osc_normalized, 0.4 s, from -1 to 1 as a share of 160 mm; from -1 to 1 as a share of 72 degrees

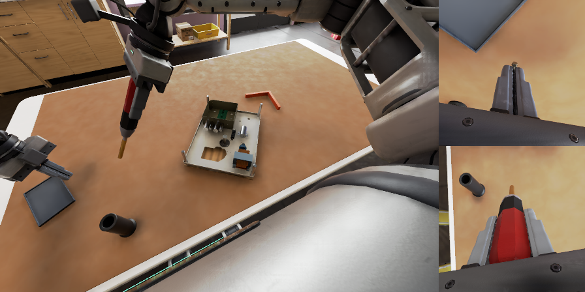R 416 26 1036, -5 58 -81, 100 9 0, 31. L 486 309 823, -19 -26 -95, 83 -55 -1, 2. Base. Head -25 54. Camera 106 -31 1251, 53 -25 -81, -42 -91 0

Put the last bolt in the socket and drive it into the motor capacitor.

[0.000, 0.000, 0.000, 0.000, 0.000, 0.000, 1.00, -0.103, -0.202, 0.084, -0.185, -0.120, -0.389, 0.99, 0.000, 0.000, 0.000, 0.000, 0.000]
